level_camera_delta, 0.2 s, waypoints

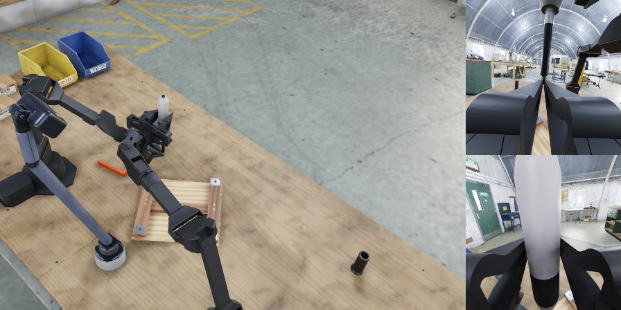R -119 889 1100, 48 0 88, 88 1 -48, 32. L -136 1059 1092, 79 -16 -59, -61 -3 -80, 2. Camera 1339, 7 69 72, 99 -10 0

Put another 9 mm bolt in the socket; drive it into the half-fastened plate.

R500501500500500500490 L500501500500500500498
